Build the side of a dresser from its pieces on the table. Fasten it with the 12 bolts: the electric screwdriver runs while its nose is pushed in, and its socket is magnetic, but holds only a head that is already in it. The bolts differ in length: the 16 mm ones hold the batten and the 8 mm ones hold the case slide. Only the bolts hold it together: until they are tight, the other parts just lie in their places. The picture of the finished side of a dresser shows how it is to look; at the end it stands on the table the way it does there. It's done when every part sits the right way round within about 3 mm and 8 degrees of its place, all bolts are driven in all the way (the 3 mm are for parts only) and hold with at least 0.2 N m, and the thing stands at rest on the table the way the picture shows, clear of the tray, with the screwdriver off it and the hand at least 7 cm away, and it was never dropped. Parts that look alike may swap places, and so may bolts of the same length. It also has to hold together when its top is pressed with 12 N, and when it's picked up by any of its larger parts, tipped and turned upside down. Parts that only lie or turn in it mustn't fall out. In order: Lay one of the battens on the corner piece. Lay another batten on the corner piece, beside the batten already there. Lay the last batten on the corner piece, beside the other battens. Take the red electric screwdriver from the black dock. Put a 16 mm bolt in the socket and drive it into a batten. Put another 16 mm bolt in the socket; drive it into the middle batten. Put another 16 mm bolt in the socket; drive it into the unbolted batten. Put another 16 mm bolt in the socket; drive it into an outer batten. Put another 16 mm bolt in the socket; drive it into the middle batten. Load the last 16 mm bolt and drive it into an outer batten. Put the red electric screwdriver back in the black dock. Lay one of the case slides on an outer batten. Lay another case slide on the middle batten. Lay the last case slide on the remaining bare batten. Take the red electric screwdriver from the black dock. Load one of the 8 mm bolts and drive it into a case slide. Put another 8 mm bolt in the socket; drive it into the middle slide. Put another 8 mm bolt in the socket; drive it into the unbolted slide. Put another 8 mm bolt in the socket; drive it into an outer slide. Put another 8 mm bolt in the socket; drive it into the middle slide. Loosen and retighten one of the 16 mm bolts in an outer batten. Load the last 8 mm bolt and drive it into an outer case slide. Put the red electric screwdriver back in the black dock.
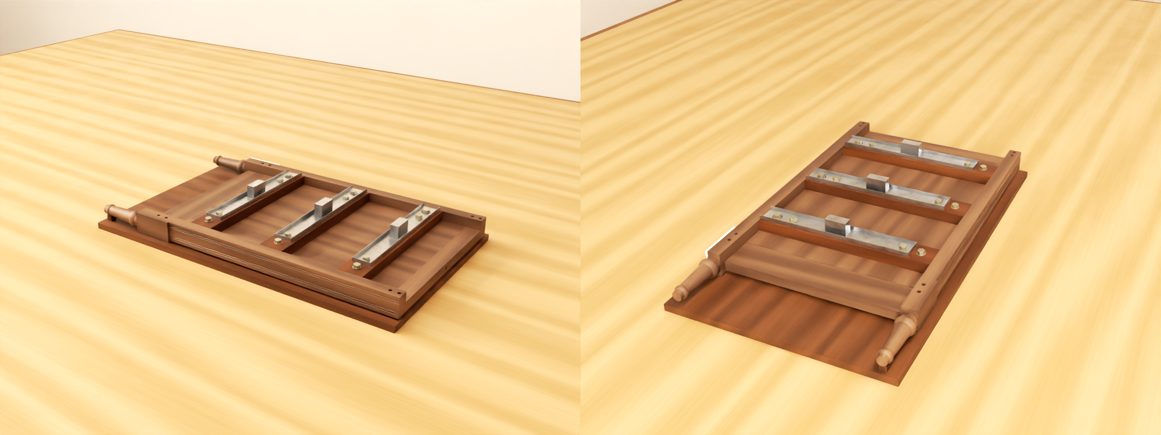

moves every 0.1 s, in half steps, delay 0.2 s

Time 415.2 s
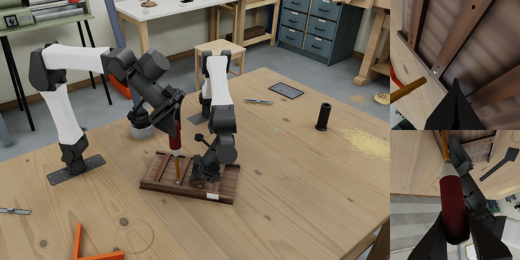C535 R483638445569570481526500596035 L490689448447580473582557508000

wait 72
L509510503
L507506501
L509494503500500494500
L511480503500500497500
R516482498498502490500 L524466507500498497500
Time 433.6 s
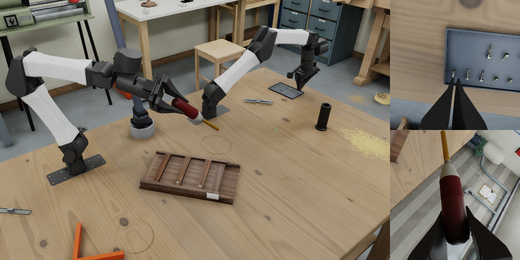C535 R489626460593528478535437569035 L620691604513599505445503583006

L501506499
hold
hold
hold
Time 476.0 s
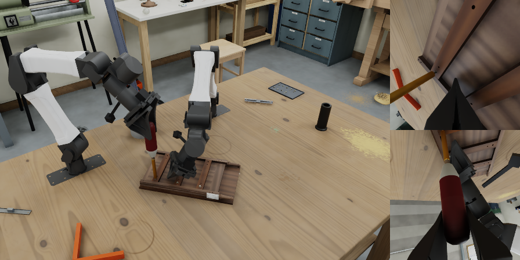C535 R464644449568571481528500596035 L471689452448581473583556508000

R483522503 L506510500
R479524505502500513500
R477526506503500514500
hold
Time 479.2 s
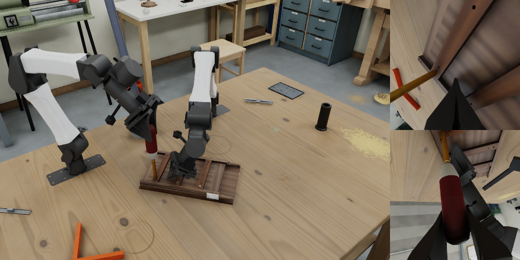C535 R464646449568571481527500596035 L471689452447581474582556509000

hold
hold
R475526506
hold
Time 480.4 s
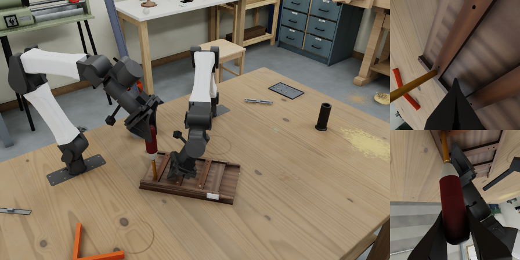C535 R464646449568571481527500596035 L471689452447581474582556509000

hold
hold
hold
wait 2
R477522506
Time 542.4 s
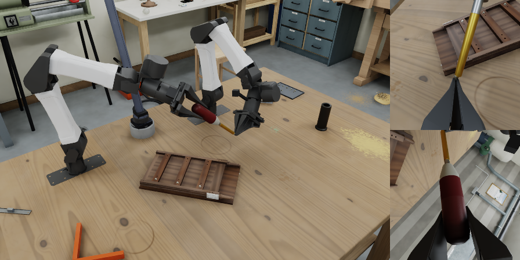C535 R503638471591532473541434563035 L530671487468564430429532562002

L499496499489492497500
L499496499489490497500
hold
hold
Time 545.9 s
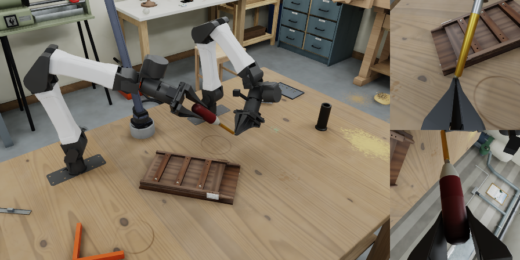C535 R503638470591532473541434563035 L531671487468564430429532562002

L497498500
L496496501
hold
L494496497
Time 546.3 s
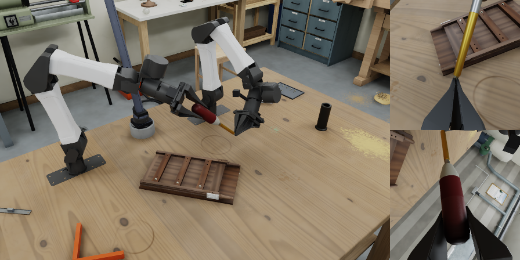C535 R503638470591532473541434563035 L530672487468564430429532562002

L497496497
L500496500
L499496501493496499500
L496498499489492495500
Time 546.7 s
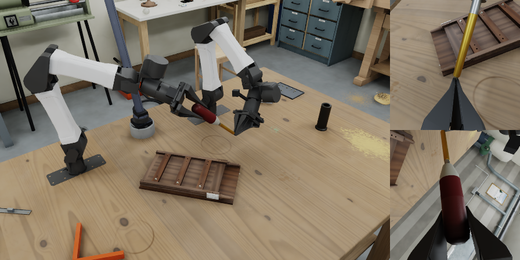C535 R503638470591532473541434563035 L530671487468563430429532562002

L499500499499500499500
L501498501514516508500
hold
L499498501501502501500
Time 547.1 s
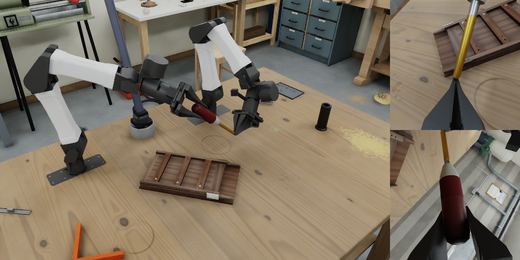C535 R503638471591532474541434563035 L530671487469562428428534561002

L499500501494492497500
L497500500494494497500
L497500500
hold
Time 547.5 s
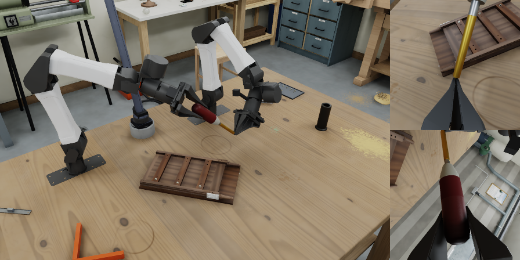C535 R503638471591532474541434563035 L530671487467563430429532563002

hold
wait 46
L500500500499500501514
L500500500499500501509
hold
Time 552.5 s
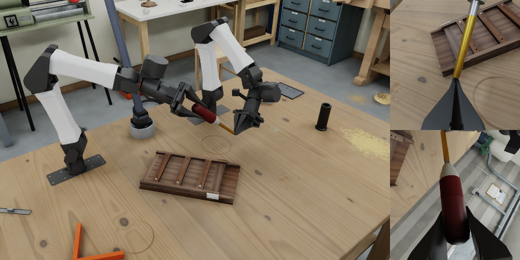C535 R503638471591532474541434563035 L530671487467563429429533562003

L500498503
L503494506
L509492511503500500500
R516462501503500486500 L516492515
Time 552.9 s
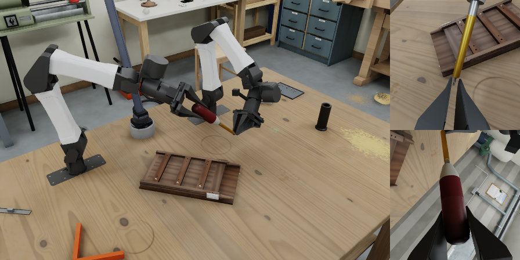C535 R503638471591532474541434563035 L530671487467562429429533562011

R520462505494494492500 L517494508506504503500
R526462508486488500500 L514498494510506507497
R530462509473478510500 L505504472516510507508
R533460512465468519500 L495512451520512508497
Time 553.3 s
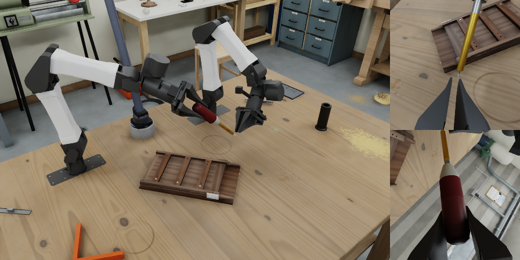C535 R504637471591534475542438566035 L533669489466564431429530564011

R531462514459460525500 L478518428524514507497
R527464515458454526500 L462522413526514505500
R519468512458452526500 L449528409527514504500
R513470513461448526500 L441536412525512502500
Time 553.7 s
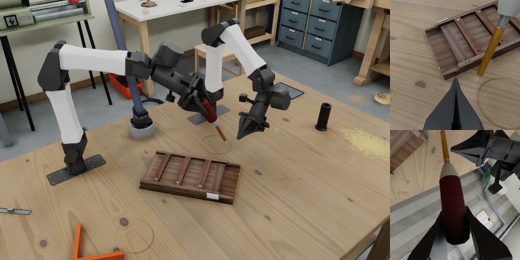C535 R507636473586549485535465587035 L531672479457571443434518573000

R510476504466454520500 L438542423523510500500
R510484501475460515500 L438546432521508498500
R514496494483472506500 L450546451516506498500
R518504490490484499500 L464544468510504498497
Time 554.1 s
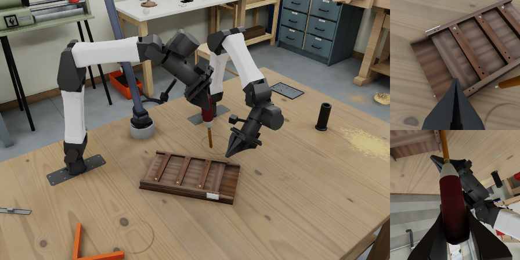C535 R507634475575566496510494599035 L519679463452578459440505580001

R521506487496492493500 L480536483
R521502490 L491528492
R520496494 L499518496
R517490497
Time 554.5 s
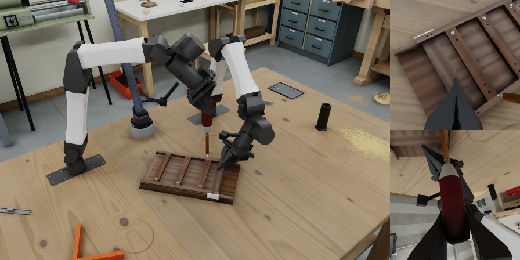C535 R507638473571570500500501600035 L513686457452581465442500581000

hold
hold
hold
hold
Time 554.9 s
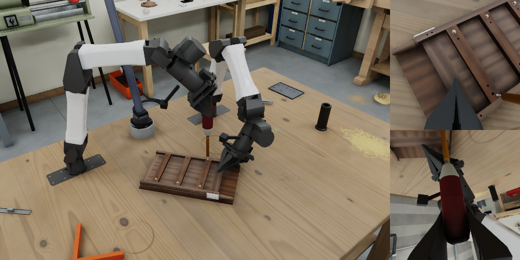C535 R508639472571570500500501600035 L513687457452581465442501581000

hold
hold
R517482500
hold
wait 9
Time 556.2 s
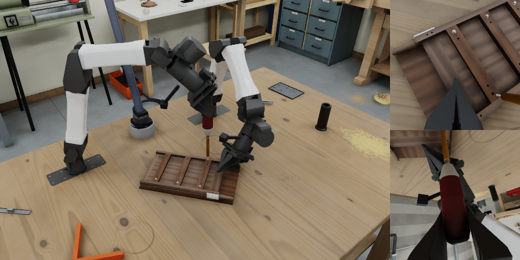C535 R508639472571570500500501600035 L513688457452581465442501581000

hold
hold
hold
hold
L500502500
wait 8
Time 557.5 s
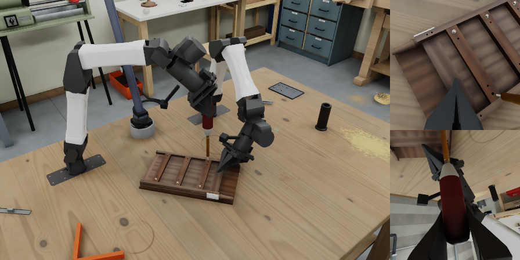C535 R508639472571570500500501600035 L513688457452581465442500581000

hold
hold
hold
hold
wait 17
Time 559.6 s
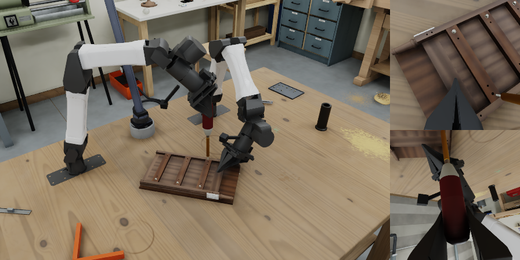C535 R508639472571570500500501600035 L513688457452581465442500581000

hold
hold
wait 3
R516486498
R514488497
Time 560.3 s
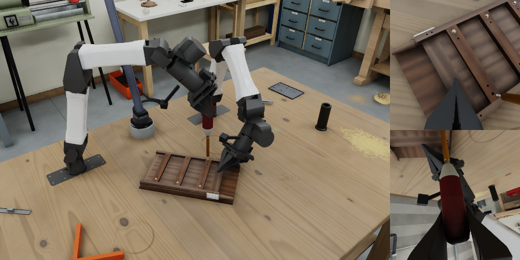C535 R508639472571570500500501600035 L513688457452581465442500581000

R514490497
R514488497
R516488498
R516488501
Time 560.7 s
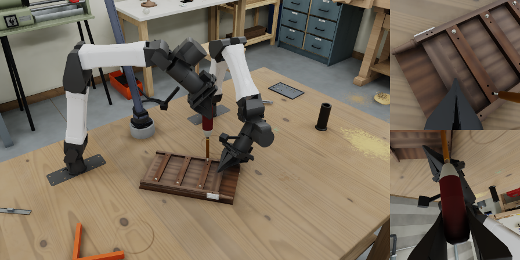C535 R508641472571570500500501600035 L513688457452581465442500581000

R516488501
R516488498
R516486501
R516484501
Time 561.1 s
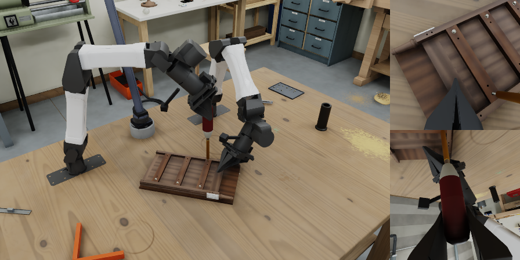C535 R508642471571570500500501600035 L513688457452581465442500581000

hold
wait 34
R516484498
R517488497
R517488500
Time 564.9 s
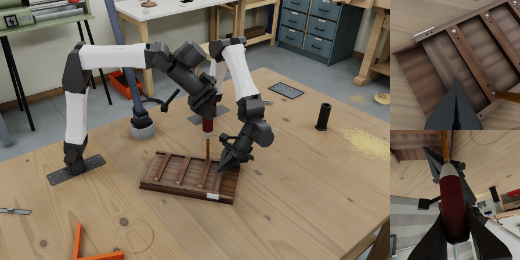C535 R508642471571570500500501600035 L513688457452581465442500581000

R516484504
hold
R516484498
hold
hold
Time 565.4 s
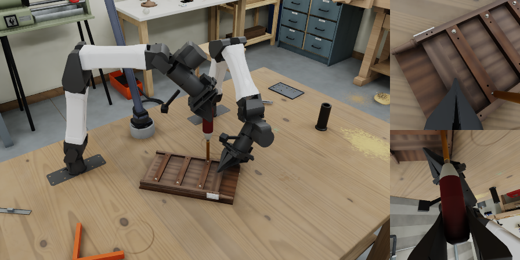C535 R508643471571570500500500600035 L513688457452581465442500581000

R516482498
hold
R514484500500500492500
hold
R511486500
R510490498498500493500
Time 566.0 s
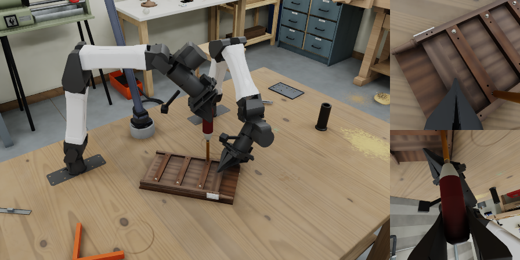C535 R508643471571570500500500600035 L513688457452581465442500581000

R507494498500500494500
R506496497500500497500
R506498500
hold
hold
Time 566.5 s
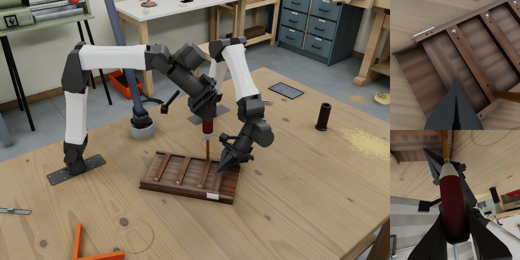C535 R508643471571570500500501600035 L513688457452581465442500581000

hold
hold
hold
hold
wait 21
